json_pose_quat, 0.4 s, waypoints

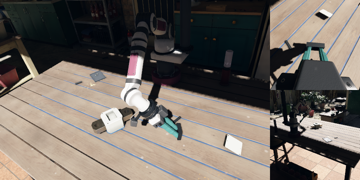R 407 241 61, -31 51 -80, 85 53 0, 26. Camera 872 454 650, -63 -51 -59, -54 83 -14
{"arm": {"position": [0.407, 0.241, 0.061], "rotation": [0.274, -0.460, -0.831, -0.153], "gripper": 0.026}}

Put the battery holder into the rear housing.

{"arm": {"position": [0.415, 0.178, 0.083], "rotation": [0.161, -0.431, -0.885, -0.075], "gripper": 0.032}}
